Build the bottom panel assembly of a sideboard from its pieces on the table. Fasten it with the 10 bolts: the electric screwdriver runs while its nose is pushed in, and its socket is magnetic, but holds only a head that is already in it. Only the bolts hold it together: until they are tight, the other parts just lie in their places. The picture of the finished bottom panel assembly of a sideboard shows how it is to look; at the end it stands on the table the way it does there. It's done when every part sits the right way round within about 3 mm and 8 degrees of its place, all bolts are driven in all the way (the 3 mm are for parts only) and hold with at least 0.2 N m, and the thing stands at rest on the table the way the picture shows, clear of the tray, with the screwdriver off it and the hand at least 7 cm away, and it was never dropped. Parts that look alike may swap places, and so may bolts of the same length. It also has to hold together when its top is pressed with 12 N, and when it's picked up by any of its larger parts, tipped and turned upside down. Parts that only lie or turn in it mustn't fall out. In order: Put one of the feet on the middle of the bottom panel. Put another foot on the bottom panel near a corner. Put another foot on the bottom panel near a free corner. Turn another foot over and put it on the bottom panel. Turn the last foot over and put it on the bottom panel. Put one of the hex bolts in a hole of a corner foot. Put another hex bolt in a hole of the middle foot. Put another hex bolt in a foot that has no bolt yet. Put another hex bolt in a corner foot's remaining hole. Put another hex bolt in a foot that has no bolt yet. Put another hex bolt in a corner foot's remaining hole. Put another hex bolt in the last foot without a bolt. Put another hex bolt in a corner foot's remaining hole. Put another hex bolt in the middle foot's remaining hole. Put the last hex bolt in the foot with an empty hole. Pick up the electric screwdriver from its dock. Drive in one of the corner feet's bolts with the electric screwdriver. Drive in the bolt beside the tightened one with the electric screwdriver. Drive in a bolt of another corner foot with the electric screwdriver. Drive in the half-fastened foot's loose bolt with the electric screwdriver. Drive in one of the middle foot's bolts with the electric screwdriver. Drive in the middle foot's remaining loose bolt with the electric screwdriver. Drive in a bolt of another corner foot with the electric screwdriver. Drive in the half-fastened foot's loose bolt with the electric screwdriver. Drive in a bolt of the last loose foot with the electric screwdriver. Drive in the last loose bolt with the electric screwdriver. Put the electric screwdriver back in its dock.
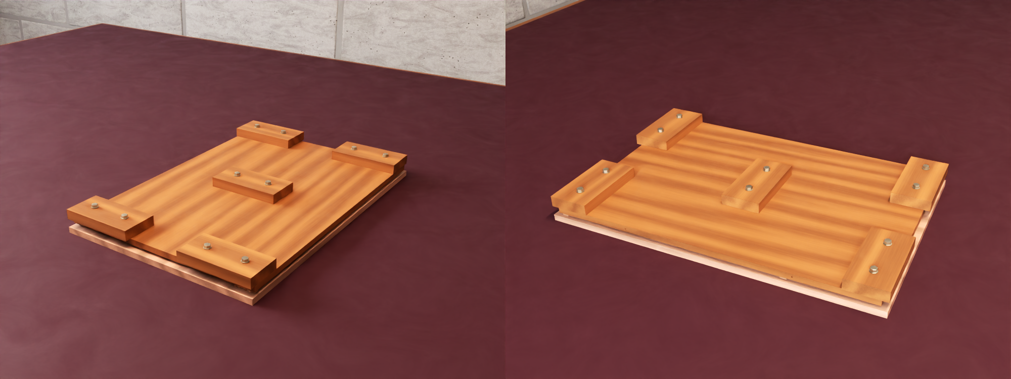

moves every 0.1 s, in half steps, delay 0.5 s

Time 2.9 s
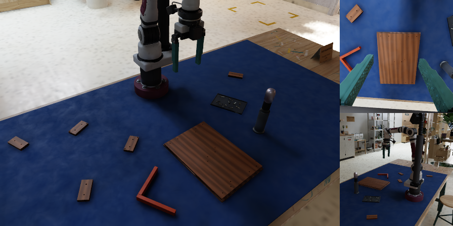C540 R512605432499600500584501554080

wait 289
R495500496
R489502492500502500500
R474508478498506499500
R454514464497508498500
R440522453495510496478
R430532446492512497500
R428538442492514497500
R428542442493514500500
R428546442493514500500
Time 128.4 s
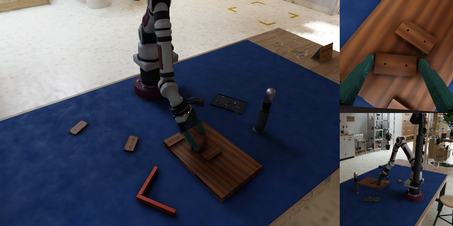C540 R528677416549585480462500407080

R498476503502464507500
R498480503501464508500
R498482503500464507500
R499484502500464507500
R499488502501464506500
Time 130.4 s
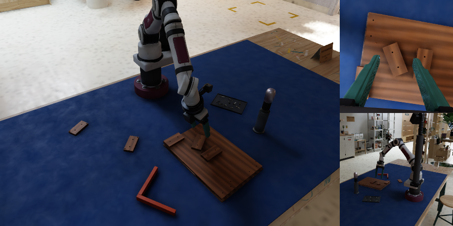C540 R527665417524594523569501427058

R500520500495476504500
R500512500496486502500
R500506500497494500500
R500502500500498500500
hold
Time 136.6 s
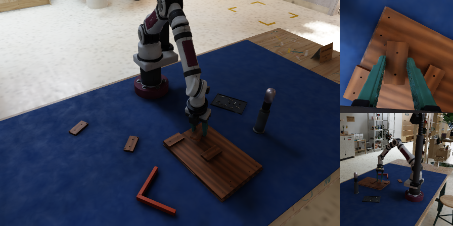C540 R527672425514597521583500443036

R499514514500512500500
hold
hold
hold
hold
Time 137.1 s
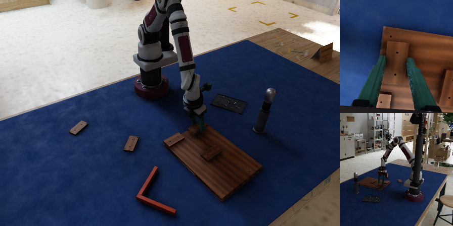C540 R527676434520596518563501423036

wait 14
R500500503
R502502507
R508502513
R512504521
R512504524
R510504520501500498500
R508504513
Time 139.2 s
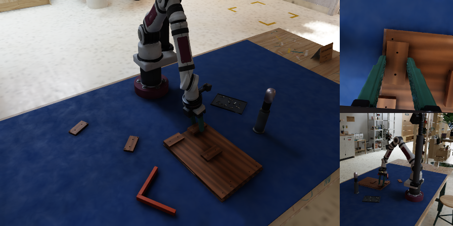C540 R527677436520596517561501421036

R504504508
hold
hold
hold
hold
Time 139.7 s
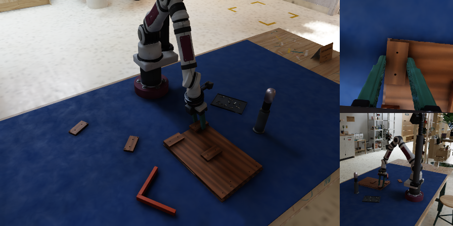C540 R530678440521596517561501420036

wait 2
R500502500
R500504500499500502500
R500506500
R500506500
R500504500
R500504500
hold
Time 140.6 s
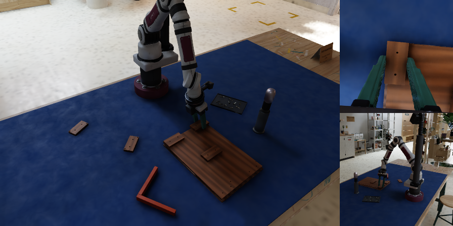C540 R530679441521596517561501421036

hold
R500504500500500500516
hold
hold
R500500500
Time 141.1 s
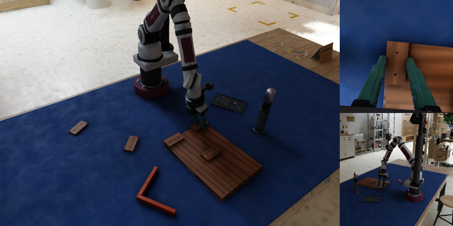C540 R530680441520596517561501421036

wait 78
R500498500
R500488500
R500480500
R496480499501502498500
R490484497502504497500
R473480490506510492500
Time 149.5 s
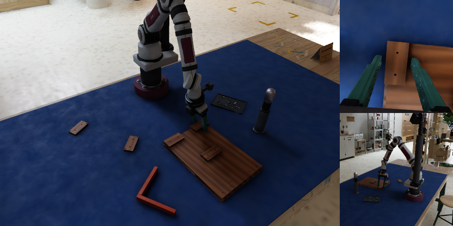C540 R530680441520596517561501421052

R456474485508516489528
R441474479512522484500
R432476478511526481500
R426480476511528478500
R426484476511528478500
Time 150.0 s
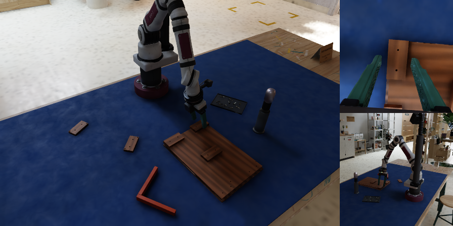C540 R529676441522596517560500420052

R427488474510528480500
R429492475508526479500
R429496475507526478500
R429498475507528478500
R426500476505528479500
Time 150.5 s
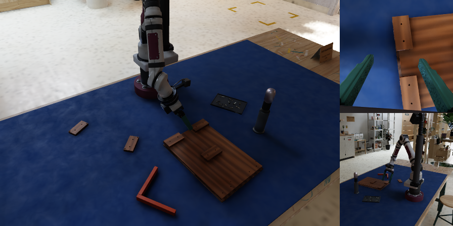C540 R512669435543588519540500408080

R426502476504528478500
R427506474502528477500
R427508471501528476500
R426512473499526477500
R426516476499526477500
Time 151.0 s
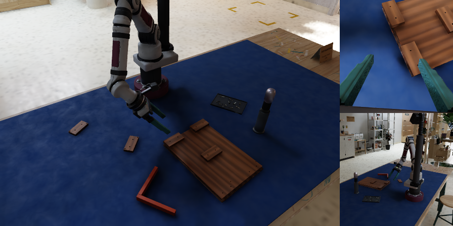C540 R493668429564576511517501401080

R432520478498526479500
R438522479496524482500
R456518485497516488500
R474512491498510493500
hold
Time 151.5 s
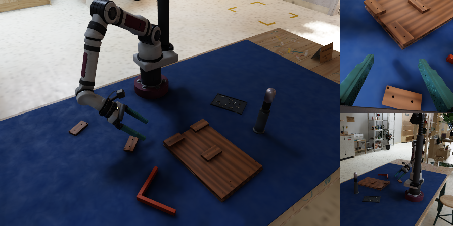C540 R474669422579561495493501400080

R497504500500502500500
R500502500
hold
hold
hold
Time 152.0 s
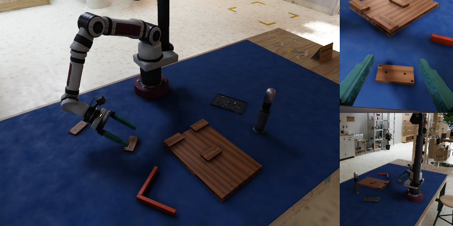C540 R462673419585550481478501402080

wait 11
R500504500
R500508500
R498518499
R498526499
R498530499
R498526499
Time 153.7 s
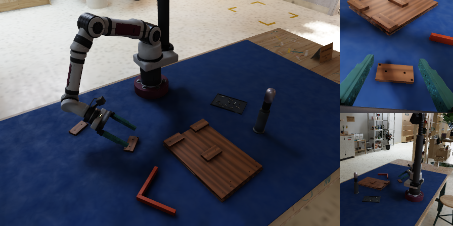C540 R462674419585550481478501402080

R500520500
R500516500
R498510499
R498506499
hold
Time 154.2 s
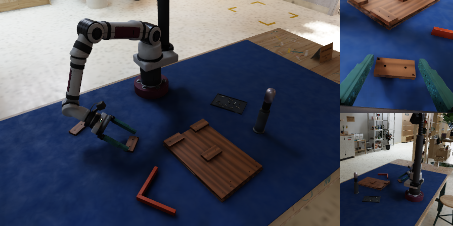C540 R462679418585550481478501402080

hold
R500500500500500500460
R500500500500500500460
R500500500500500500460
R500500500500500500490
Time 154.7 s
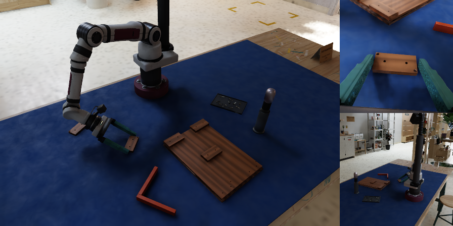C540 R462682418585550481478501402080

R500500500500500500490
R500500500500500500490
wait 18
R500494500
R502484501
R503478500
R504478498502500504500
R512476494502500511500
R523464489505500521500
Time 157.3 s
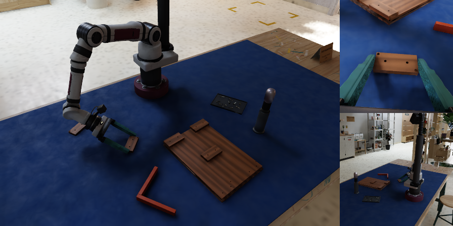C540 R462682418585550481478501402075

R532458486509498529500
R539458484508498533500
R543462485508498536500
R543468485507500538500
R543474485507500538500
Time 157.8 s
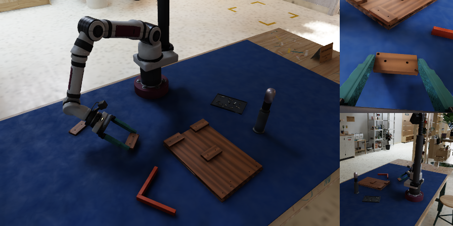C540 R462678418583552481478501403075

R545478486508500536500
R545482489510500537500
R546486491510500537500
R547488490510500537500
R547492490508500536500
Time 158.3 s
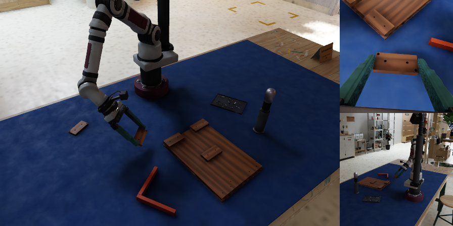C540 R472668414565575486478501402075

R547496490507500538500
R546500491507500538500
R548502493508500536500
R548506493507500538500
R546510494507500538500
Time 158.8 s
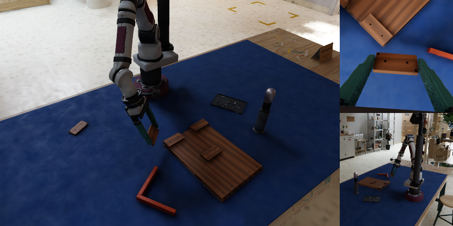C540 R485663411533594493478501402075

R547514497507500538500
R548518498507500538500
R550524499507500538500
R550530499507500535500
R546536501507500535500
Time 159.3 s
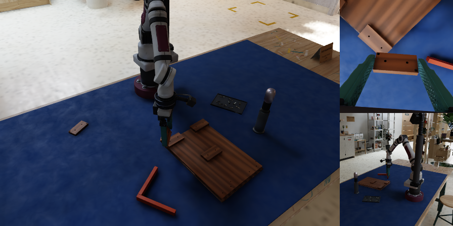C540 R497663408499600501478500402075

R538536503506498529500
R526528502504498518500
R514518501501500508500
hold
hold
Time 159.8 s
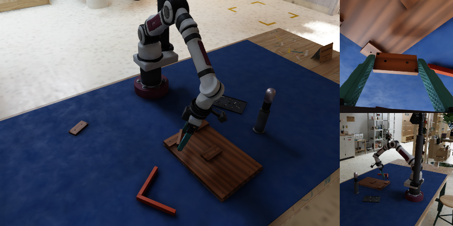C540 R510668408466594508478500402075

hold
hold
hold
hold
hold
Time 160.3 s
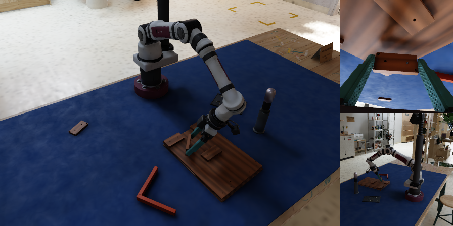C540 R516674408452587510478499402075

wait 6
R500502500
R500504500
R501508498
R501514498
R500514500
R500510500
hold
hold
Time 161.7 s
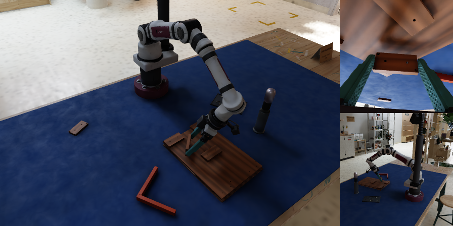C540 R516674408452587510478500402075

R500500500500500500514
hold
hold
hold
hold
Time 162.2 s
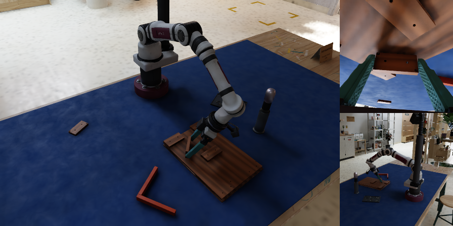C540 R516677408452587510478500402075

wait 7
R500500500500500497500
R500500500498500493500
R500500500496500485500
R499500502495500474500
R497500500493500465500
R497500500493500462500
R500500500493500462500
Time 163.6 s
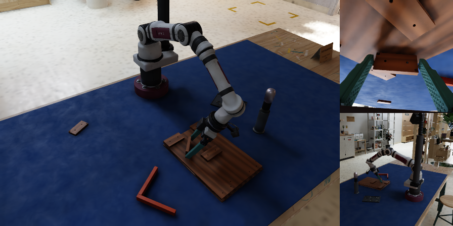C540 R516677408452587510478500402080

R500500500493500462500
R500500500494500461500
R497500500492498460500
R497500500491498461500
R498500499493500462500
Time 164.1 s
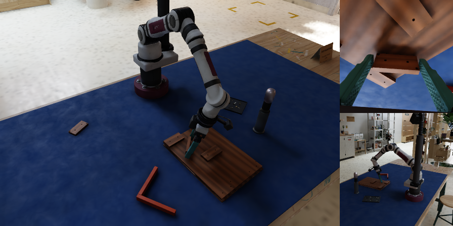C540 R516677408474596505478500402080

R500500500494500461500
R500500500494500461500
R498500499491500461500
R498500499491500461500
R498500499491500461500
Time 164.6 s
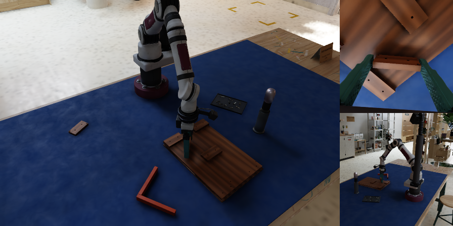C540 R515677408508600498479500402080

R500500500492500460500
R501500498493500462500
R498500499493500465500
R498498499493500472500
R498498499496500482500
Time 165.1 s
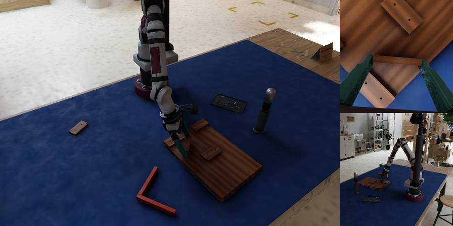C540 R515678408541591492479500402080

R501500498497500490500
hold
hold
hold
hold
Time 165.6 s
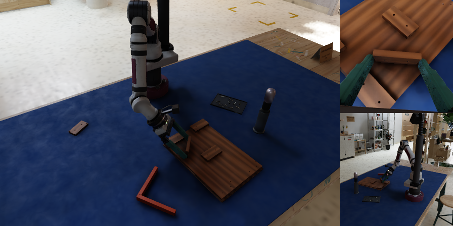C540 R514678408565575487479501402080

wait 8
R500500500500500500460
R500500500500500500460
R500500500500500500460
R500500500500500500490
R500500500500500500490
R500500500500500500490
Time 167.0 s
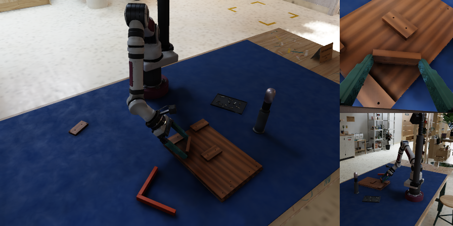C540 R514678408570570486479501402080

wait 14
R500496500
R499490502
R500486500499498502500
R501486496496496502500
R504486491490492503500
R507482483482488504500
R509478477475482507500
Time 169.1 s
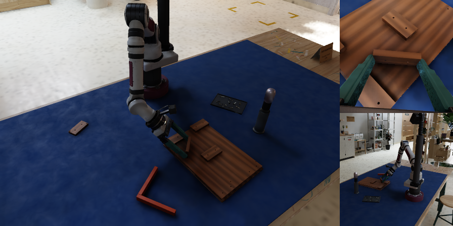C540 R514677408570570486479501402075

R510478473471480509500
R510480473470480510500
R511482471470480510500
R511484471470478510500
R511486471470478510500
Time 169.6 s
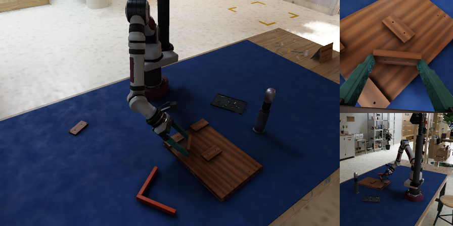C540 R515674406569571485485493401075

R512488474472478512500
R512490474471480513500
R512490474471480513500
R513492472471478513500
R513492472472478512500
